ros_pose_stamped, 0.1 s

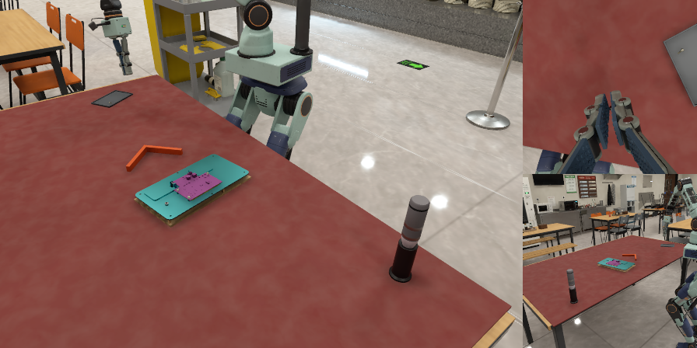R 403 -326 161, 8 23 -97, 5 -97 -22, 6. Base. Camera 1185 1017 671, -63 -54 -56, -65 76 -1
pose: {position: {x: 0.4028, y: -0.3256, z: 0.1605}, orientation: {x: -0.992, y: -0.021, z: -0.044, w: 0.114}}
gripper: {position: 0.0059}
base: {forward: 0.0000, left: 0.0000, turn_left: 0.000}

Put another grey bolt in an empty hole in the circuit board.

pose: {position: {x: 0.4144, y: -0.2795, z: 0.1720}, orientation: {x: -0.983, y: -0.073, z: -0.058, w: 0.158}}
gripper: {position: 0.0001}
